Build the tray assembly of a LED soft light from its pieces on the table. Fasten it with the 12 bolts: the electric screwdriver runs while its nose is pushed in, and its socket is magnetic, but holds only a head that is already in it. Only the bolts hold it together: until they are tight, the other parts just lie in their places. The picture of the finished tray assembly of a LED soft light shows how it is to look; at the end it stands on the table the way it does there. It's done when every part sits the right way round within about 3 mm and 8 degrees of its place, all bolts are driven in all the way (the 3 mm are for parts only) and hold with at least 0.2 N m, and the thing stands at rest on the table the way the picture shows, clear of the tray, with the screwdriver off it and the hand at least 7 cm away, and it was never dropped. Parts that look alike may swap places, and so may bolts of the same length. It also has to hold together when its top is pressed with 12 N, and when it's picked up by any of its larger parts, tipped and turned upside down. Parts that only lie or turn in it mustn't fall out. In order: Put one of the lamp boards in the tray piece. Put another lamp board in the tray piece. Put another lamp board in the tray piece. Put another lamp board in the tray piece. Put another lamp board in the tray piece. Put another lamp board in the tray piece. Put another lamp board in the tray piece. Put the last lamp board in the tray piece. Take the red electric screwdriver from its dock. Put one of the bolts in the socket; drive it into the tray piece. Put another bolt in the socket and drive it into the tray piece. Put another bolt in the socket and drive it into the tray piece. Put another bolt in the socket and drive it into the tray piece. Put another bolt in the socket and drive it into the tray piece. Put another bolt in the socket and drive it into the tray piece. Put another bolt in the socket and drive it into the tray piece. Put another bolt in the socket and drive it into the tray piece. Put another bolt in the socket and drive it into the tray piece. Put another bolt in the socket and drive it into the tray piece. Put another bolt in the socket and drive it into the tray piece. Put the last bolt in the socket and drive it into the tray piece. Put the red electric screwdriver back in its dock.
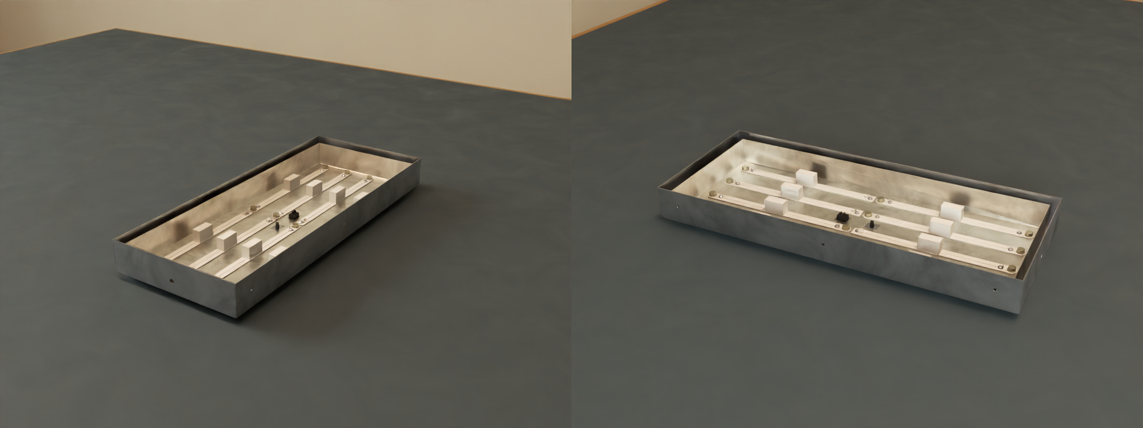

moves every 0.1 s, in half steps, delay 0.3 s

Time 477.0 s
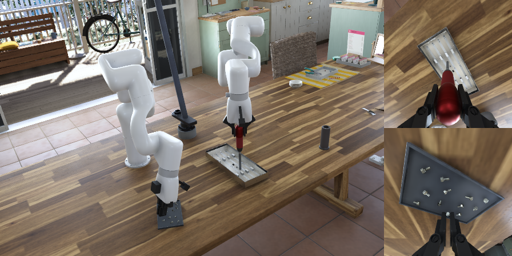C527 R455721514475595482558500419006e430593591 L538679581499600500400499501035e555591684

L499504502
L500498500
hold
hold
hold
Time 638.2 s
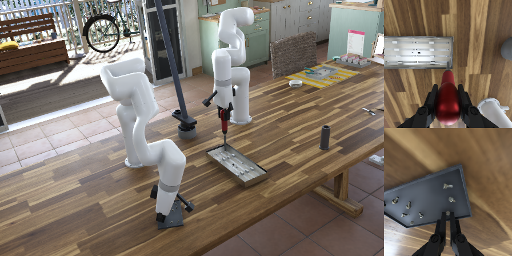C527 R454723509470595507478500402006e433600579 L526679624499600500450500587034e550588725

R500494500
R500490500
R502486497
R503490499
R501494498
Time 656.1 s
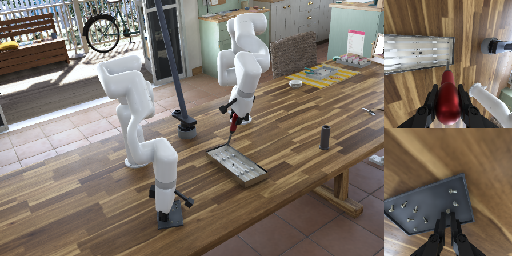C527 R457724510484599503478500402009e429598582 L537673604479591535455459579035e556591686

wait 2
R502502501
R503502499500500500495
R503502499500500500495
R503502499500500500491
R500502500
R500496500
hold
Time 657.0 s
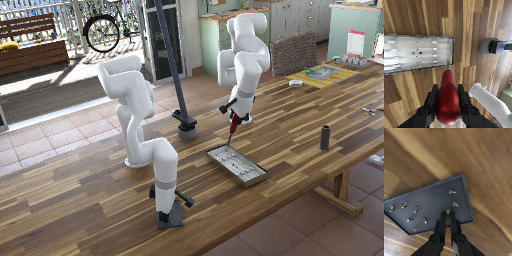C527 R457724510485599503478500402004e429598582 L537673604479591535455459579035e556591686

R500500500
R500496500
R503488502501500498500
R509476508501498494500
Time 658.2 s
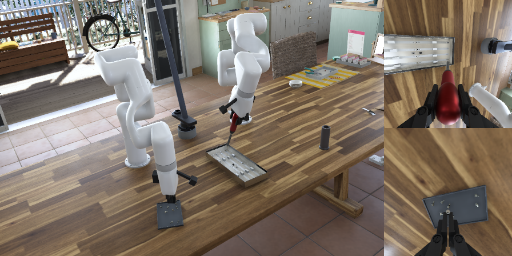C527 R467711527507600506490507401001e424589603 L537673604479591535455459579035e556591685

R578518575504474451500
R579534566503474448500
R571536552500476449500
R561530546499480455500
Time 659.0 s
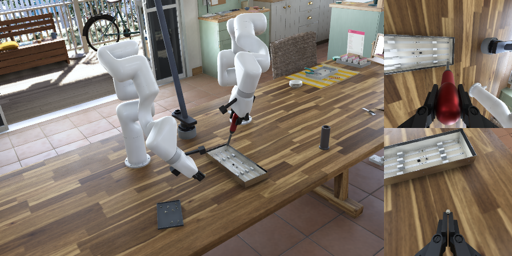C527 R496714558563575521528503404001e427589603 L537673604479591535455459579035e556591686

hold
R500500500
hold
hold
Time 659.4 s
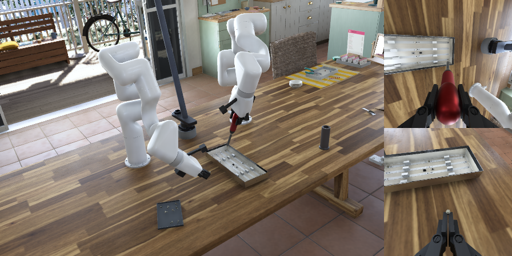C527 R500715562568570522531500405001e427589602 L537673604479591535455459579035e556591686

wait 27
L501496498
L501492494500498500500
L497484486498490499500
L492478479498482496500
L487474467494474494500
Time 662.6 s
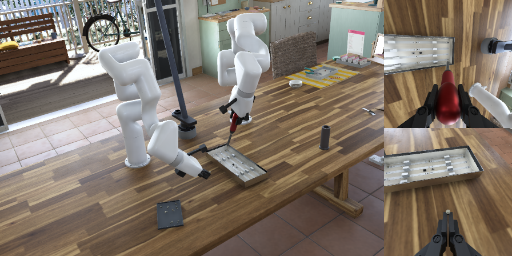C527 R500715562568570522531500405001e427589602 L537673604479591535454459579035e556591685

L482474456491464495500
L479476450491458495500
L475476445490454494500
L472480446490452497500
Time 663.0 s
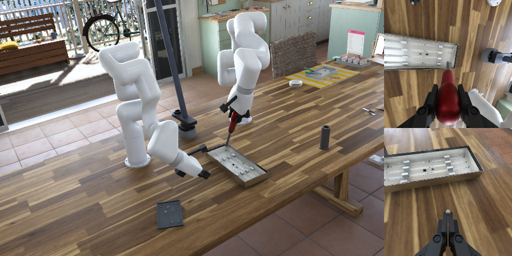C527 R500715562568570522531500405001e427589602 L535668597476593526438464570035e556591685

L474480447491452499500
L475484445490450501500
L476484446491452504500
L474488450492454505500
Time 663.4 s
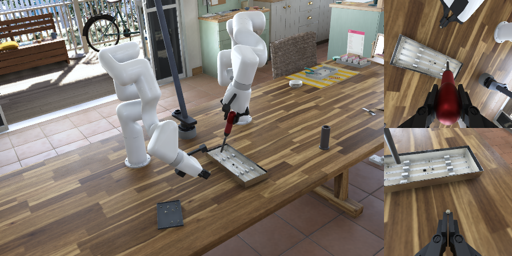C527 R500715562568570522531500405001e427589602 L529664585472595511416470545035e555591684

L476494451492456505500
L478500459494464506500
L482506468495474504500
L488510481496484502500
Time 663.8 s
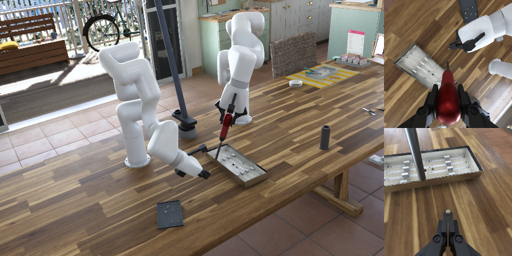C527 R500715562568570522531500405001e427589602 L524662574469595495406470515035e554592683

L491510492
L498506496499498502500
hold
hold
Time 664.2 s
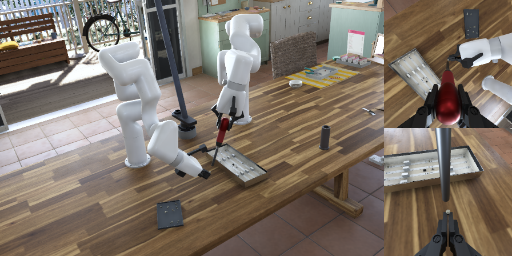C527 R500715562568570522531500405001e427589602 L521664569468594489405468503035e553592681

hold
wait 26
R503490502
R510478503
R511478504500498500500
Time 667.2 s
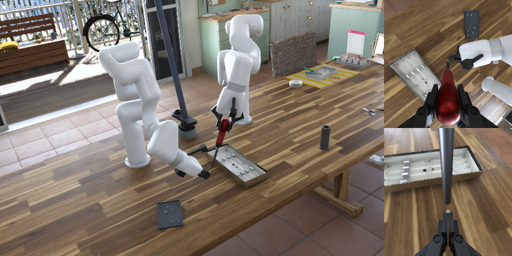C527 R499715562568570522531500405001e427589602 L521664569468594489405468503035e553592681

R507486504
R503488502
R502490501
R500494500
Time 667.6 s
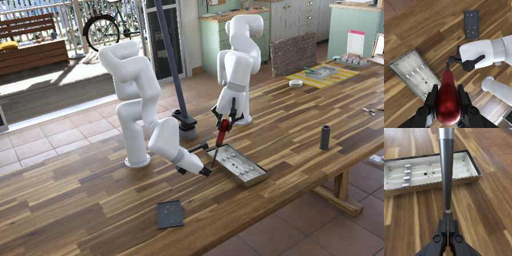C527 R501712562567570522531500405001e426589606 L521664569468594489405468503035e553592681

R500496500
hold
R502498501
hold
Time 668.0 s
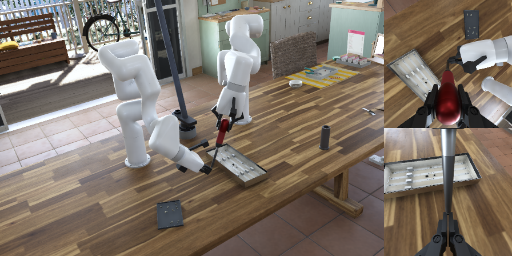C527 R501710562568570522531500405001e426588607 L521664569468594489405468503035e553592681

hold
R501498498
hold
hold
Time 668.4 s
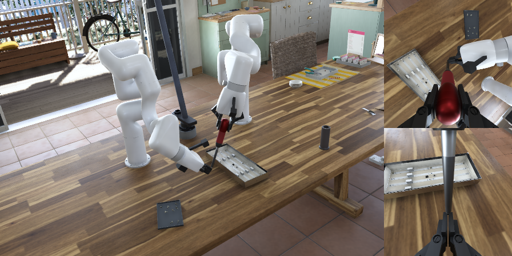C527 R502710562567570522531500405001e426588607 L521664569468594489405468503035e553592681

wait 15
L500500500497504501500
L497500501494516499500
L497500501489536496500
L497500501479562492500
L499500502472580492500
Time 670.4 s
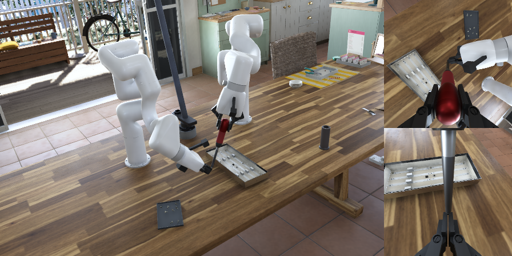C527 R502710562567570522531500405001e426588607 L521664569468594488405468506035e554592682

L499498502470586491500
L497498501469588489500
L497496501471588490500
L500500500470586491500
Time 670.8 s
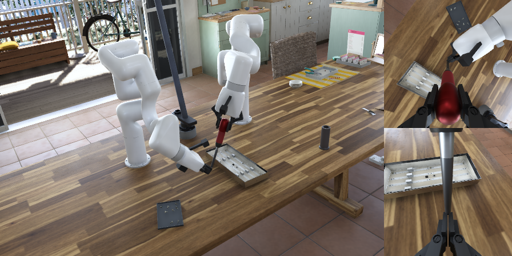C527 R502710562568570522531500405001e426588607 L521664569468594488415476547034e554592682

L502500501470588491500
L499500502471586490500
L499500502471588490500
L500500500475576492500
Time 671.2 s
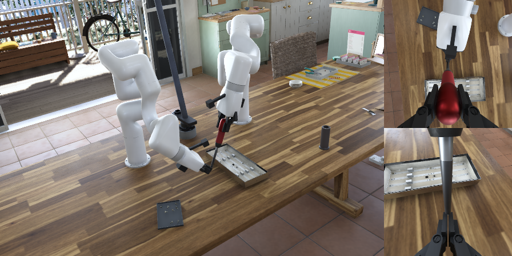C527 R502709562568570522531500405001e426588607 L521664569467594488469501595034e555592682

L500502500488540497500
hold
hold
hold
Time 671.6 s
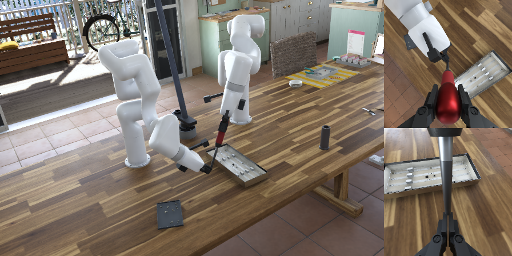C527 R502710562568570522531500405001e426588607 L521664570468594488523520595034e556592682

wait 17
R500500500500500500514
R500500500500500500503
R500498500
R497494498
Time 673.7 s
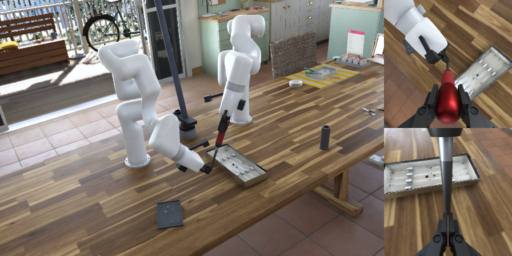C527 R502710562567570522532500405001e426588607 L521664570468594488528521594035e556592682

R490490494500500500500
R480486483497500505500 L500500500
R470486468493500512500 L502500501
R463492450489496519500 L503490499
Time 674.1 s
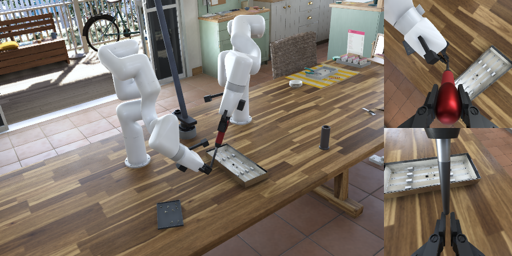C527 R501709562567571522532500405008e426588608 L520664570467594489528521594035e556592681

R455496427485492526500 L509484496498496499500
R456502410483490532500 L519484495504488498500
R456508399480488537500 L534486495510480495500
R452510394478488540500 L550486490515470490500
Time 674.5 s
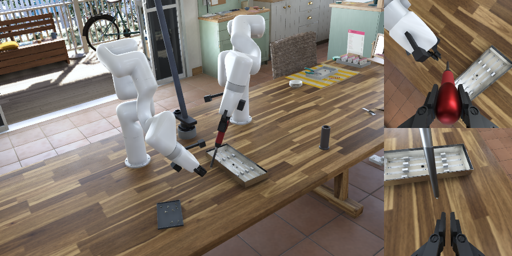C527 R494707553559579518534497406008e424588611 L521664570467594489528521594035e556592681

R449508402478490540500 L558490488516460489500
R444508410475492546500 L566494484515452486500
R438508421473492549500 L570500481516448484500
R436508431473494549500 L568506480516448481500
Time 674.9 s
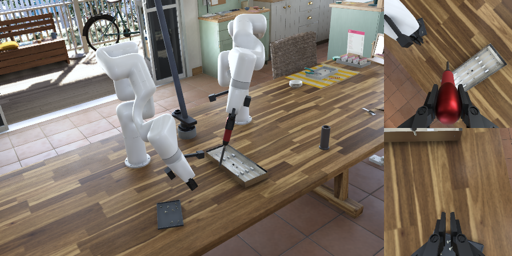C527 R483708529531595508544493410008e426590601 L531661568476597492507510599035e556593679

R435508433471496548500 L568510480513448482500
R444514445474496543500 L559516484509456485500
R454520452481498535500 L548522487507464488500
R469524463487498525500 L526536492505478491500
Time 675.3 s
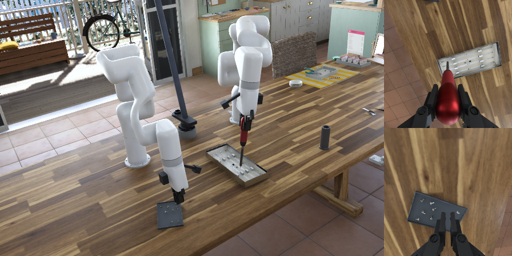C527 R469710513496599489550492414008e428591596 L545663564491600497469500595035e557596673

R482522475493498515500 L516544496501488494500
R493518489 L507542497
R496514495499500502500 L503534499500498500500
L500522500
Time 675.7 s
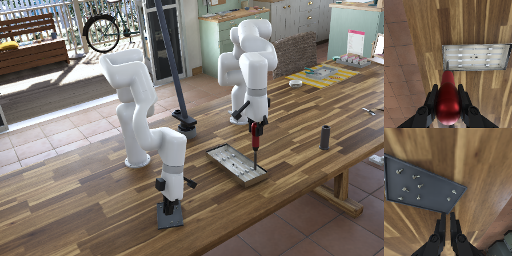C527 R462714505478595479553493416008e431594590 L553670562499600500451500587035e557599669

L500512500
hold
hold
R500500500 L500498500
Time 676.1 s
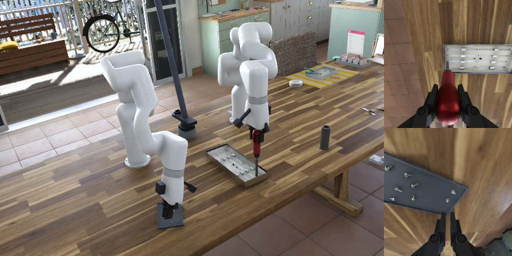C527 R461716504477595478553493416008e432595588 L553676562499600500450500587035e557599668

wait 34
R502504501
R503512502500502500500 L500500500
R506520506 L498502499
R507526504499504502500 L498506499
R505524503
